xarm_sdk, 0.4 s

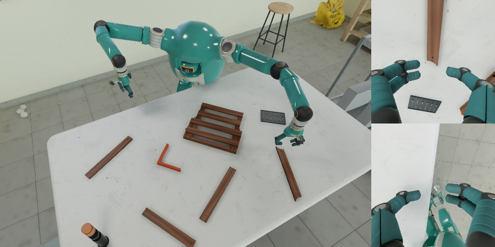R 439 -300 123, 0 -1 -100, -58 -82 1, 44, tips 0 -31 130, 12 30 131, -12 30 131. L 509 645 88, 0 0 -100, 35 -94 0, 46, tips 0 32 130, 12 -31 131, -12 -31 131. Base. Camera 1303 370 1065, -61 -21 -77, -31 95 -1
right.set_servo_cartesian([438.6, -299.8, 122.8, 179.7, -0.3, -35.1])
right.set_gripper_position(295)
right.move_thumb(0.0, -31.2, 129.7)
right.move_index(11.5, 29.5, 130.6)
right.move_middle(-11.5, 29.8, 130.9)
left.set_servo_cartesian([508.6, 645.0, 88.2, -179.9, -0.2, 20.7])
left.set_gripper_position(308)
left.move_thumb(0.0, 32.2, 129.6)
left.move_index(11.5, -30.8, 130.7)
left.move_middle(-11.5, -30.5, 130.7)
base.move(0.0, 0.0, 0.0)

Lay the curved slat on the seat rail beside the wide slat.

right.set_servo_cartesian([438.6, -299.7, 122.8, 179.7, -0.3, -35.1])
right.set_gripper_position(297)
right.move_thumb(0.0, -31.2, 129.9)
right.move_index(11.5, 29.0, 130.5)
right.move_middle(-11.5, 29.9, 130.8)
left.set_servo_cartesian([508.8, 646.1, 30.4, -179.9, -0.2, 20.7])
left.set_gripper_position(310)
left.move_thumb(0.0, 32.6, 129.3)
left.move_index(11.5, -31.0, 130.7)
left.move_middle(-11.5, -30.7, 130.7)
